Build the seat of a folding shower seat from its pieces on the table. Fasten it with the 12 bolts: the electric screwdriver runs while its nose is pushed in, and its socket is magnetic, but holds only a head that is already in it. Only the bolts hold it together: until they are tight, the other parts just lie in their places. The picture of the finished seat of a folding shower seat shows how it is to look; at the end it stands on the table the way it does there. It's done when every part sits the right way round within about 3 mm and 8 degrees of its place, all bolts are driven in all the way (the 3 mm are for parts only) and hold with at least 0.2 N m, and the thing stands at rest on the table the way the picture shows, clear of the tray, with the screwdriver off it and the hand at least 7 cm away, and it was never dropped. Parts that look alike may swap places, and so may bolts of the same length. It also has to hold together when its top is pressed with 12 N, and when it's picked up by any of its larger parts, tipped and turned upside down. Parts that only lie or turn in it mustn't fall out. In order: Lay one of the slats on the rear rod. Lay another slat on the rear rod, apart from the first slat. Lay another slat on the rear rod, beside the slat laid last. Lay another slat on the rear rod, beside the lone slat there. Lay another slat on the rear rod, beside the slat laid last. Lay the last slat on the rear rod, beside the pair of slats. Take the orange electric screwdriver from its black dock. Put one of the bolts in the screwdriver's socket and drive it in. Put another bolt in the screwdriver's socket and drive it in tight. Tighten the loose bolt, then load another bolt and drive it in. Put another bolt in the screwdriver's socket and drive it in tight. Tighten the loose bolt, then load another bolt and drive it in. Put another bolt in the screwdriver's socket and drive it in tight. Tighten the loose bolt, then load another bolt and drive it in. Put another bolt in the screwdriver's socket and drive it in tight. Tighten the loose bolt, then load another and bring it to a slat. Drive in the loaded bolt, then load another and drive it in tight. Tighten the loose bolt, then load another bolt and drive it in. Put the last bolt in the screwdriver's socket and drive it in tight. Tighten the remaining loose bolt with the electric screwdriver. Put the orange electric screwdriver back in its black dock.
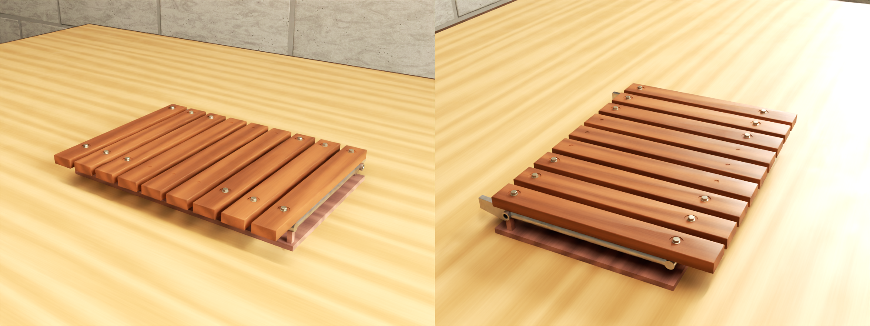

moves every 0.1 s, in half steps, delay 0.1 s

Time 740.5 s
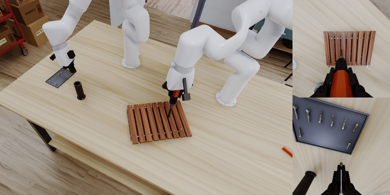C551 R410707466528594482512515598001e475582497 L540657390501600501401501485031e635580433

R585494502457428493500 L417478572500508500500
R585496504454428495500 L415476573500508502500
R583498503452432496500 L417476572500510502500
R583498499448434497500 L417476572500510502500
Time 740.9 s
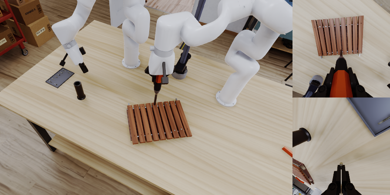C551 R428706467543586472465544582001e479581501 L523652405501600500400501491031e624582429

R584498492443434501500 L415480575502510500500
R582496481441438502500 L414480577500510500500
R576494470439440504500 L417480574500508500500
R573494461436444508500 L424478571500508502500
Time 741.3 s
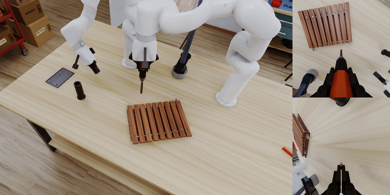C551 R444706466556575464438567541001e480581502 L507649419501600500400501498031e613586426

R575496453434446509500 L436482554500506502500
R573496449431450511500 L453492539500504502500
R570496447429454511500 L475512518
R568494444427456512500 L489520508502502500500
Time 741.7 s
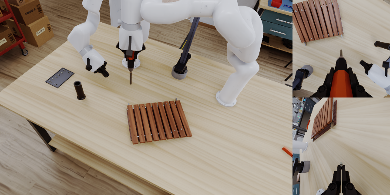C551 R461704455569557456429565473001e477582498 L493647431501600500400501502031e598594426

R566494446427462514500
R566494446424464516500
R564496446424468516500
R561496447431472515500
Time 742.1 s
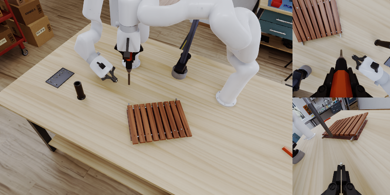C551 R475703444578540451439531427001e471584491 L492649431501600501400501503031e598594426

R558498457448480510500 L500500500
R548500465468488507500
R543502473
R532502481
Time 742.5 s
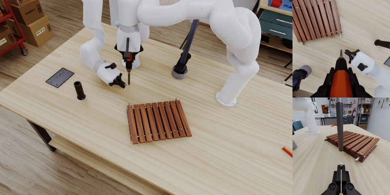C551 R486703436582528451448501414002e469586485 L492649431501600501400501503031e597594426

R518500491500500500500
hold
hold
hold
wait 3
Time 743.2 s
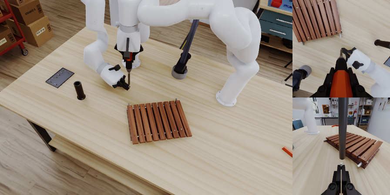C551 R489703434582529451448501414002e470586485 L492649431501600501400501503031e597594426

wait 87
L500502500
L502506500
L502510502
L500508502
L500508502
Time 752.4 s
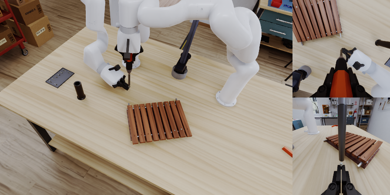C551 R489703434582529451448501414002e470586485 L492651432501600501400501503031e598594426

L502508500
L502508500
L500504500
hold
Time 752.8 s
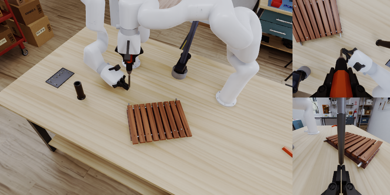C551 R489703434582529451448501414002e470586485 L492653432501600501400501503031e598594425

L500500500
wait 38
L500500500
L500504500
L500508500
L500514500
L502520498
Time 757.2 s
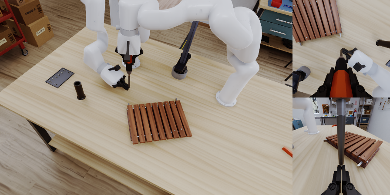C551 R489704434582529451448501414002e470586485 L492654432500600501400500503031e598594425

L502518498
hold
hold
hold
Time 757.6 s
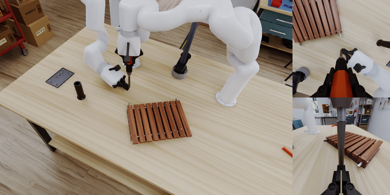C551 R489704434582529451448501414002e470586485 L492656432500600501400500503031e599594425

L502504500
L502502500
hold
L500502500
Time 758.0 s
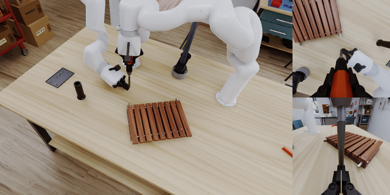C551 R489704434582529451448501414002e470586485 L492655432500600501400500503031e599594425

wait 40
L502504500
L500508500
L500512502
L498514502
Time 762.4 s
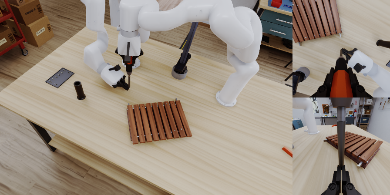C551 R489704434582529451448501414002e470586485 L492655432500600501400500503031e598594425

hold
L500504500
L500496502
hold
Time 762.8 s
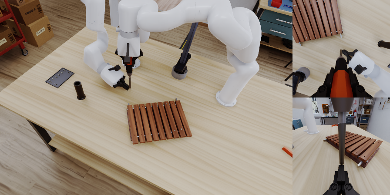C551 R489703434582529451448501415000e470586485 L492657431502600500400502503031e598594425

L495486503
R500500500 L500498500500500500500
hold
hold
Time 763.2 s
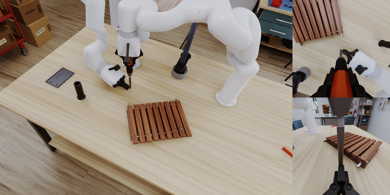C551 R489703434582528451448501414000e470586485 L493657432503600500400503503031e597594425

hold
hold
hold
hold
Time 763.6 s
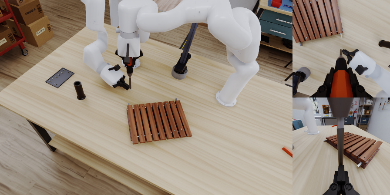C551 R489703434582529451448501414000e470586485 L493657432502600500400502503031e598594425

hold
hold
hold
hold
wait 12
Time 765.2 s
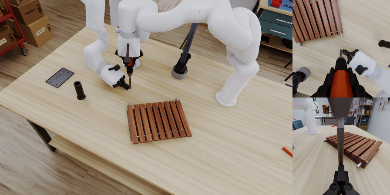C551 R489703434582529451448501414000e470586485 L493657432502600500400502503031e598594425

hold
hold
hold
hold
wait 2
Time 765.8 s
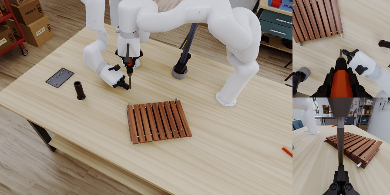C551 R489703434582529451448501414000e470586485 L493657432502600500400502503031e598594425

hold
hold
hold
hold
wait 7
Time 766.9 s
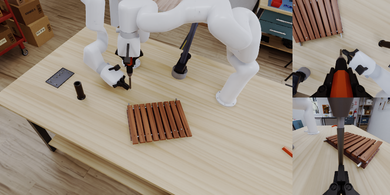C551 R489703434582529451448501414000e470586485 L493657432502600500400502503031e598594425

hold
hold
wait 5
L500496500
L500490500
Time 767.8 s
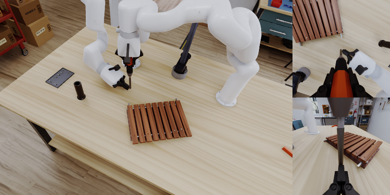C551 R489703434582529451448501414000e470586485 L493657432502600500400502503031e598594425

L500484500
L500480500
L500478502
L498478502
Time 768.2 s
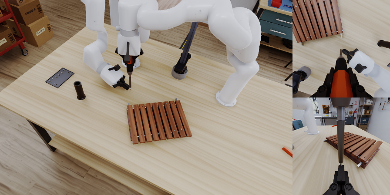C551 R489703434582529451448501414000e470586485 L493653432502600500400502503031e597594425

L498480502
L498480500
L500480498
L500480498
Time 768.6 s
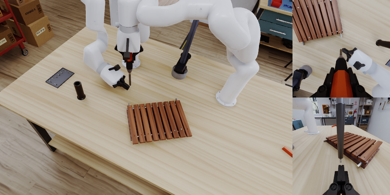C551 R489703434582529451448501414000e470586485 L492649432502600500400502503031e597595426

L500482500
hold
L500496500
hold
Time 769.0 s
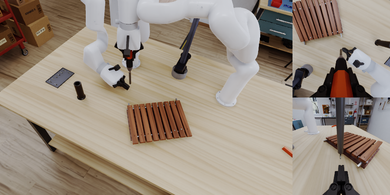C551 R489703434582529451448501414000e470586485 L492647432502600500400502503031e596595426

hold
hold
hold
hold
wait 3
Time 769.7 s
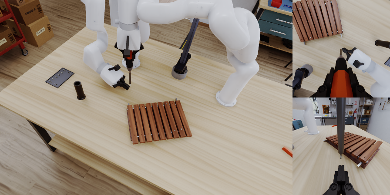C551 R489703434582529451448501414000e470586485 L492647432502600500400502503031e596595426

hold
hold
hold
hold
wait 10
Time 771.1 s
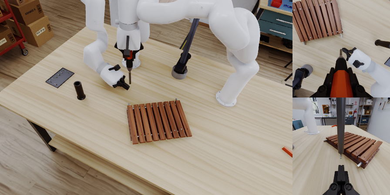C551 R489703434582529451448501414000e470586485 L492647432502600500400502503031e596595426

hold
hold
hold
hold
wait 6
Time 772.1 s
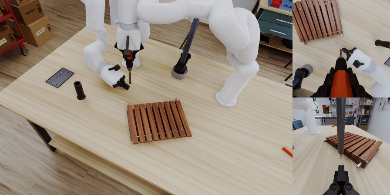C551 R489703434582529451448501414000e470586485 L492647432502600500400502503031e596595426

hold
hold
hold
hold
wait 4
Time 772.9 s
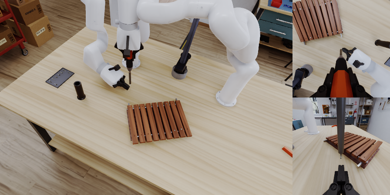C551 R489703434582529451448501414000e470586485 L492647432502600500400502503031e596595426

hold
hold
hold
hold
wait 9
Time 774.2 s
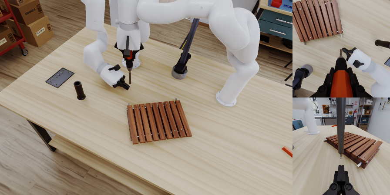C551 R489703434582529451448501414000e470586485 L492647432502600500400502503031e596595426

hold
hold
hold
hold
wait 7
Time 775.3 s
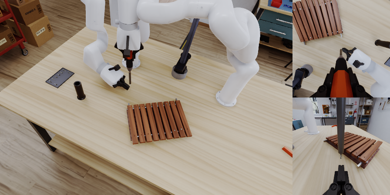C551 R489703434582529451448501414000e470586485 L492647432502600500400502503031e596595426

hold
hold
hold
hold
hold
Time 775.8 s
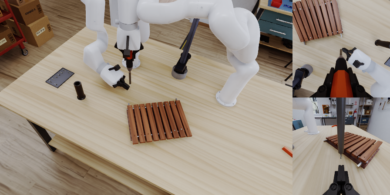C551 R489703434582529451448501414000e470586485 L492647432502600500400502503031e596595426

hold
hold
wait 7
R500500500500500500514
R500500500500500500513
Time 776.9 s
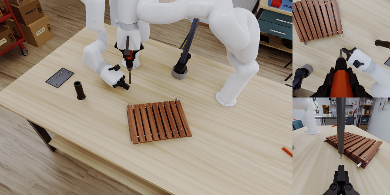C551 R489703434582529451448501414000e470586485 L492647432502600500400502503031e596595426

hold
hold
hold
hold
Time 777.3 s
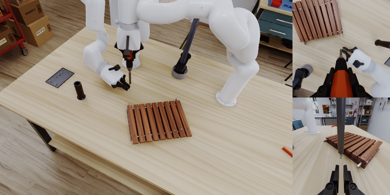C551 R489703434582529451448501414014e470586485 L492647432502600500400502503031e596595426

R491496507
R473490518
R449486526501500504500 L500492500
R435490528506500511500 L500484498
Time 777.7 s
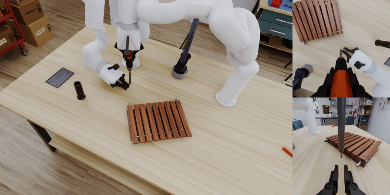C551 R485702436582529451448501415013e470585488 L492647432502600500400502503031e596595426

R420494529513498522503 L511480496
R405500533519498532500 L530488491
R395502535522498536500 L551498484
R386502538524498538497 L575506476
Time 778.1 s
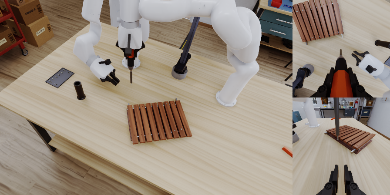C551 R471701442577544454449500414013e474583493 L495645431502600500400502503031e599593426

R389500534526496539500 L592510471
R387500534526496541500 L601512468500500502500
R385498534524498540494 L604514470
R383500535524498540500 L604512470
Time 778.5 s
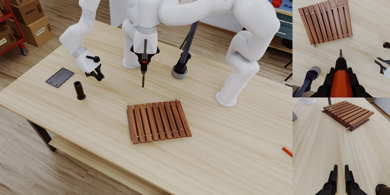C551 R444701450559573466450501414016e479581499 L516647425501600500400501503031e625581431

R385500536526498541500 L604510472
R389502534526496539500 L604508472
R387500532526496541504 L604510472500500500500
R388500530526496541500 L596512471
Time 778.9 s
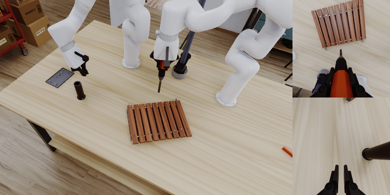C551 R423701457540589479451501413009e478581499 L535650420501600500400501503031e640580439

R387500532526498541500 L581514475
R387502534526498541500 L560516481
R387500534526498539500 L536520488500500500500
R389498534526496539500 L517526493
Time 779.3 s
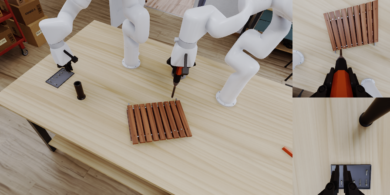C551 R397701464510600498452503413009e474583495 L553654415500600500400500503031e655582447

R404504529523496534500 L507524497
R434520518516498525500
R465534506510498516500 L498500502500500500500
R483540503
